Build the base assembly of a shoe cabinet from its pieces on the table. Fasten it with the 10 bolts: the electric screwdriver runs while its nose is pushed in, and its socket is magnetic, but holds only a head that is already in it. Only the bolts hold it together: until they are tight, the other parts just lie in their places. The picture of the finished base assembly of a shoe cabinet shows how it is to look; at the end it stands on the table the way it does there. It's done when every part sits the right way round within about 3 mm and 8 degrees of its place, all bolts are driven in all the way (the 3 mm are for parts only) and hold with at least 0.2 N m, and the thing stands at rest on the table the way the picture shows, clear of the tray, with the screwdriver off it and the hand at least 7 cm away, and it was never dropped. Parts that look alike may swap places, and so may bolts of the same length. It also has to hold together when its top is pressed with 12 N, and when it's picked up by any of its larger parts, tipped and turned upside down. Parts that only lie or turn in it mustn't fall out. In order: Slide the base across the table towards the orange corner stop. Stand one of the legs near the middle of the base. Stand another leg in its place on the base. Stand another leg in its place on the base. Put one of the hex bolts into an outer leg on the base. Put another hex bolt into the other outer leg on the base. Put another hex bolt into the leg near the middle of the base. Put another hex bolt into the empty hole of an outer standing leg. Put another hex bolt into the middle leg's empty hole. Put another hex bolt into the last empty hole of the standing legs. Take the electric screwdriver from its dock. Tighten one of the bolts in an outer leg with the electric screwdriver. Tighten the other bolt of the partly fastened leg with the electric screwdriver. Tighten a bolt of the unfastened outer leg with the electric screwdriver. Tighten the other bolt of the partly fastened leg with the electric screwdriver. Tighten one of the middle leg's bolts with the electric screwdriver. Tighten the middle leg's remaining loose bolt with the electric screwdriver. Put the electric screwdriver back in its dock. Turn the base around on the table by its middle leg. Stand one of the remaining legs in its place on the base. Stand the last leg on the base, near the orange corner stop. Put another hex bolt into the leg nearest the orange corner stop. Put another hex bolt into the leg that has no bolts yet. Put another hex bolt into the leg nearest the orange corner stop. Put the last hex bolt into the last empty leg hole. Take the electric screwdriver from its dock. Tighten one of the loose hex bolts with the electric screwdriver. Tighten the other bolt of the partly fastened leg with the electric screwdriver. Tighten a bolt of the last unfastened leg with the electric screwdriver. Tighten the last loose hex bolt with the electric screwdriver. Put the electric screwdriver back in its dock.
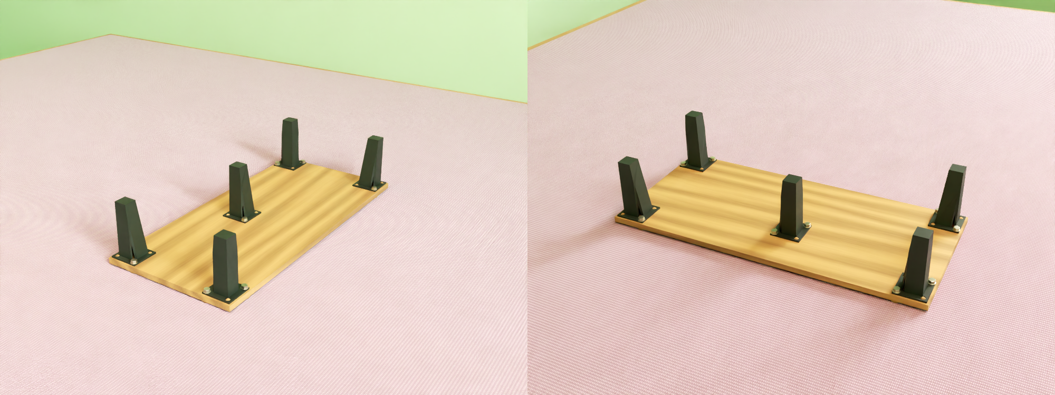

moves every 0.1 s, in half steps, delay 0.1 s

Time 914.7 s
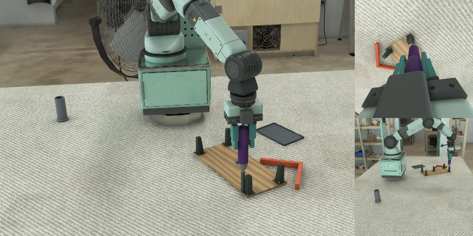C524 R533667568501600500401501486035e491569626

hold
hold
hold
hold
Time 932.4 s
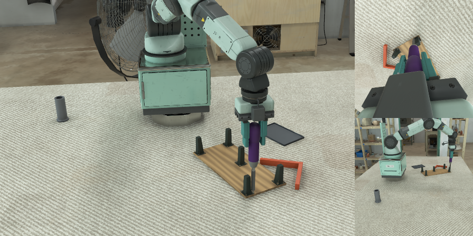C524 R540664565501600499401500486035e496572625

R502504500
R500502500
R500502500
R500502500
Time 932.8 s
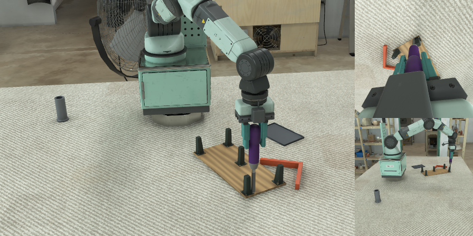C524 R540665565501600499401500486035e496573625

R500498500
hold
hold
hold
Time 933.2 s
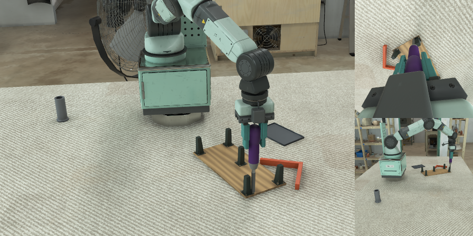C524 R540665565500600499401500486035e496573625

hold
hold
hold
hold
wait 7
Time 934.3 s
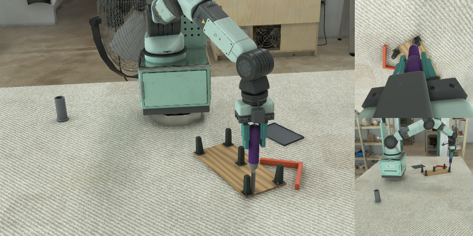C524 R540665565501600499401500486035e496573625

hold
hold
R500498502
hold
R500500502
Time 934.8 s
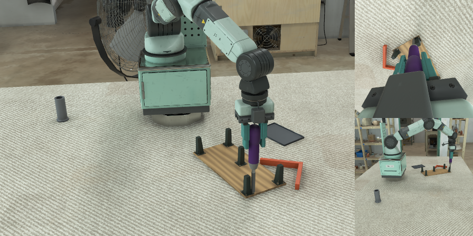C524 R540665565501600499401500486035e496573625

hold
hold
R500502500
R500504500
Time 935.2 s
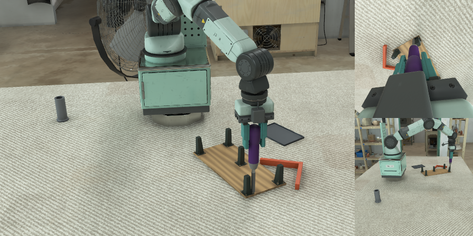C524 R540665565501600499401500486035e496572625

hold
R500506502
R500508502
R500508502
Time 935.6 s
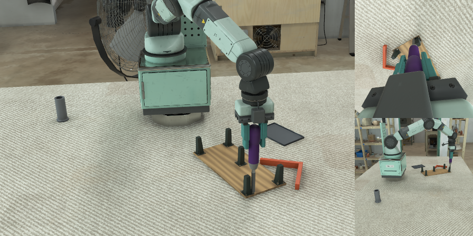C524 R540666565501600499401500486035e496573625

R500508502
R500510502
R500510502
R500510502
R500512502
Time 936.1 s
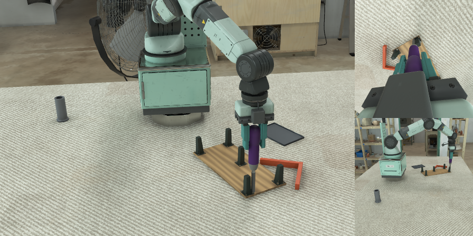C524 R540666565501600499401500486035e496573625

hold
hold
R500510502
hold
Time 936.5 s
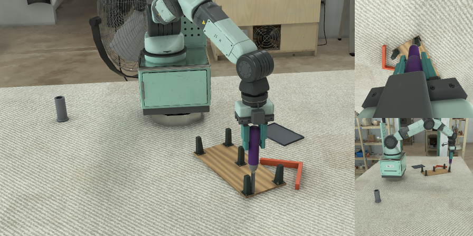C524 R540666565500600499401500486035e496573625

hold
hold
hold
hold
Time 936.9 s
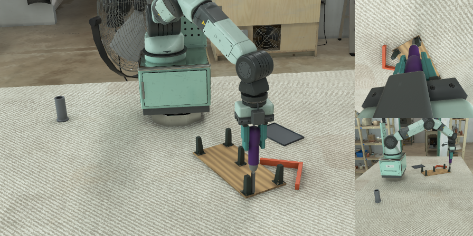C524 R540667565501600499401501486035e496573625

hold
hold
hold
hold
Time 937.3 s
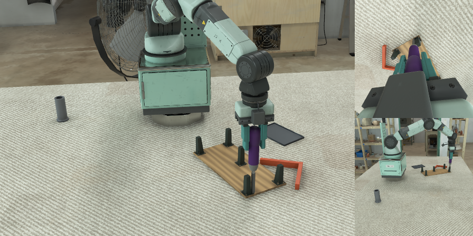C524 R540667565500600499401500486035e496573625

hold
hold
R500508500
R500510500
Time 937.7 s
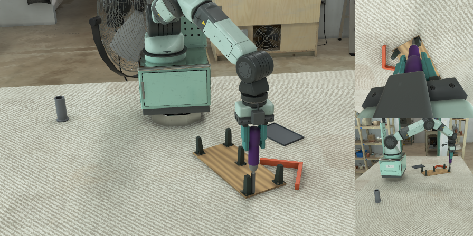C524 R540667565501600499401501486035e496573625

hold
hold
R498508500
hold
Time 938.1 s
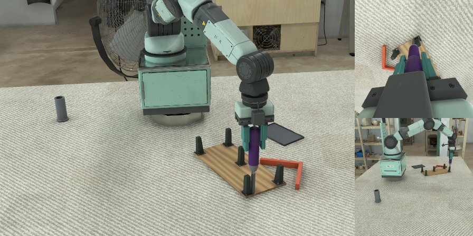C524 R540667565500600499401500486035e496573625

R500510500
hold
hold
hold
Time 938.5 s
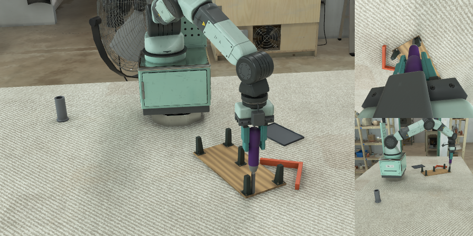C524 R540667565500600499401500486035e496574625

hold
hold
hold
hold
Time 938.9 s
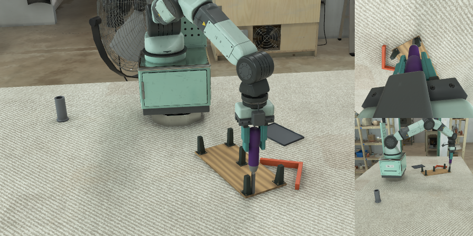C524 R540667565500600499401500486035e496574625

hold
hold
hold
hold
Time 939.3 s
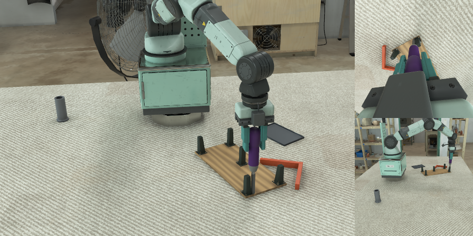C524 R540667565500600499401500486035e496574625

hold
hold
hold
hold
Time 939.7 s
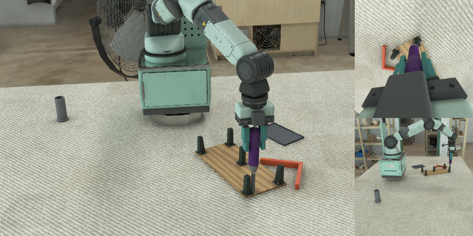C524 R540667565500600499401500486035e496574625

hold
hold
hold
hold
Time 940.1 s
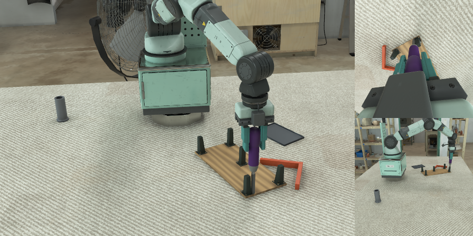C524 R540667565500600499401500486035e496574625

hold
R500500500
R503496505498500502500
R515496519488500510500
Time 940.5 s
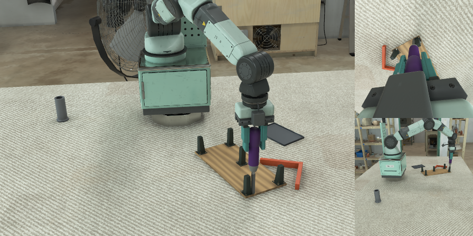C524 R540667565500600499401500486035e496573625

R526502533478500520500
R535504539473500525500
R535508539475500526500
R534510537475500526500
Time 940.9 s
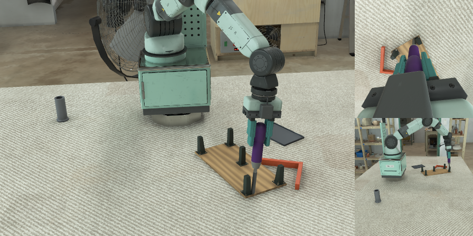C524 R545667571488598485402486487035e506566631

R532510535475502526500
R522502522485502517500
R511494508
R504484499500500502500
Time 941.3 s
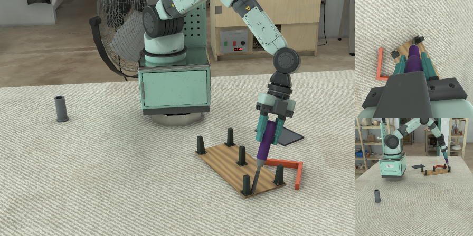C524 R551669577472591469406468492035e522565640

R507480497
hold
R502492498
hold
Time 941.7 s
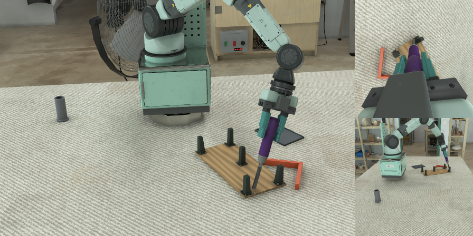C524 R552666577471590469406467492035e522564641

hold
hold
hold
hold
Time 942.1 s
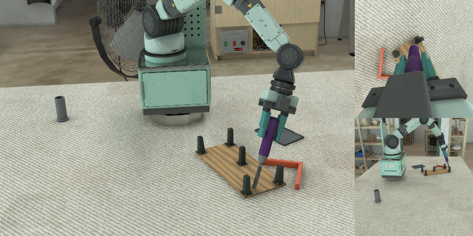C524 R552666577471590469406467492035e522564641

hold
hold
hold
hold
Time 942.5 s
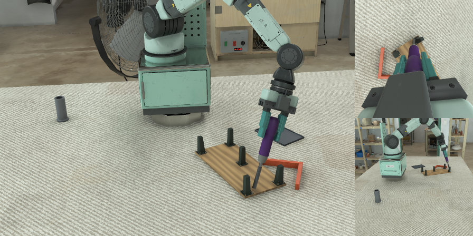C524 R552666577471590469406467492035e522564641

hold
hold
hold
hold
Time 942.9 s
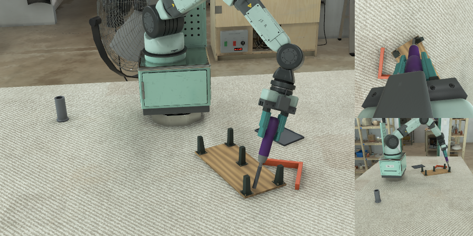C524 R552666577471590469406467492035e522564641

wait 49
R502492500
R506482499
R513456498500498500500
R518434499502496500500
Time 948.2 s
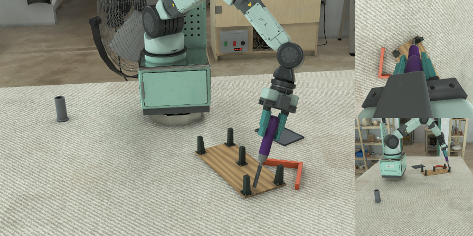C524 R552665577471590469406467492035e522564641

R519436497509488498500
R516452493515480497500
R508478489521474496500
R506492489522470494500
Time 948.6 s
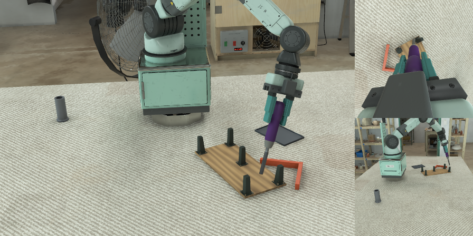C524 R556654576475593472407469482035e519560642

R504502489522468494500
R506500489522466492500
R507498487522468492500
R505500487520468490500
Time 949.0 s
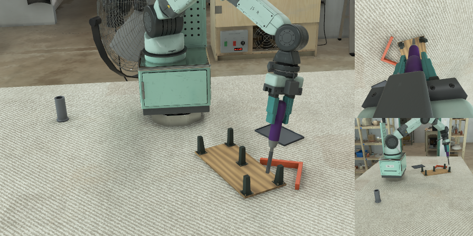C524 R557653574484597482412478457035e513563636

R506500489518466489500
R504500489519466487500
R505506493514470488500e473530472
R503518496512474490500
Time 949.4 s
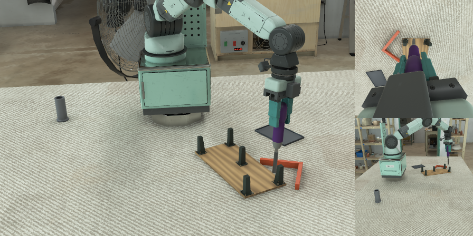C524 R558653571495600494424492436035e508568631

R505532507507482493500
R506542513505492497500
R505538515
R504524509500500500500
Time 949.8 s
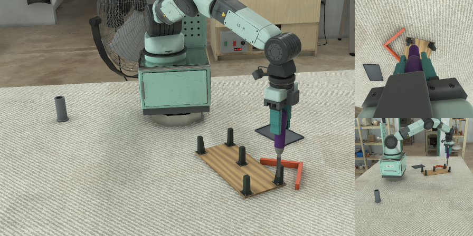C524 R559659572501600500433500426035e504573627

R501510504
hold
hold
hold
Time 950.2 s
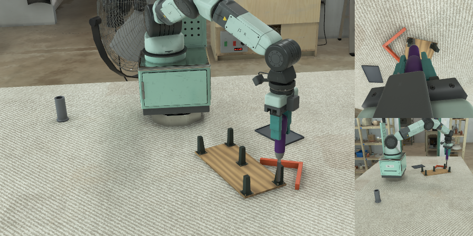C524 R560662573501600500433500426035e505574627

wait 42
R500500500
R499504504
R501506506
R499506506
R500506502
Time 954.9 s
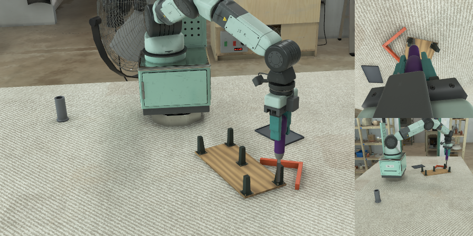C524 R560663574501600500433500426035e505574627

R500504500
R502504498
hold
R500502500
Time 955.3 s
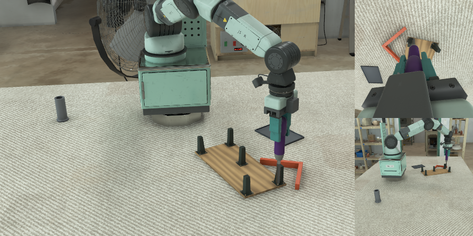C524 R560665574501600500433500426035e505575627

R500502500
hold
R500502500
R500502500
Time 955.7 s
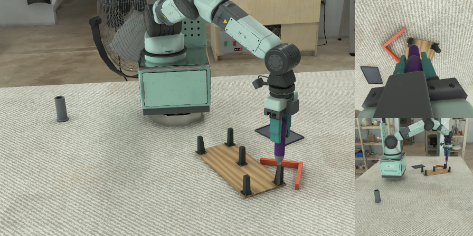C524 R560665574501600500433500426035e505575626

R500504500
R500498500
hold
hold
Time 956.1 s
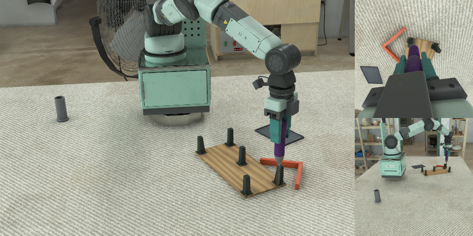C524 R560666574501600500433500426035e505575626

hold
hold
hold
hold
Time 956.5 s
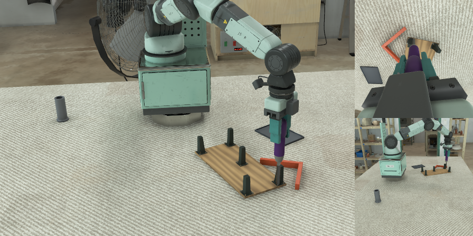C524 R560666574501600500433500426035e505575626

hold
hold
hold
hold
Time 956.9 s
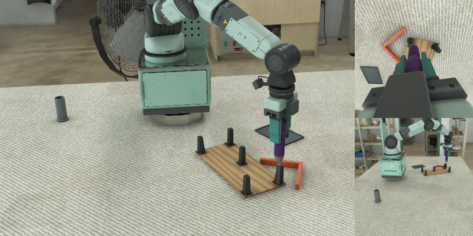C524 R560666574501600500433500426035e505575626

hold
hold
hold
hold
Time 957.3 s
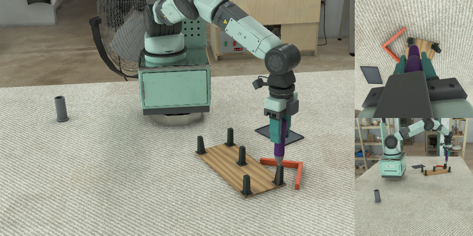C524 R560666574501600500433500426035e505575626

hold
hold
hold
R498498502
